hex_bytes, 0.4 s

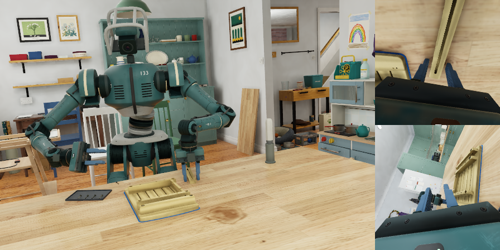R -337 287 1184, 94 -4 -33, -12 88 -45, 31. L -17 433 1308, 0 100 0, 99 0 13, 42. Base. Camera 447, -1 16 99, 100 8 0

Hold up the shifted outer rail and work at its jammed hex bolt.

800800800800800800B908048097FF800800800F7F800800800
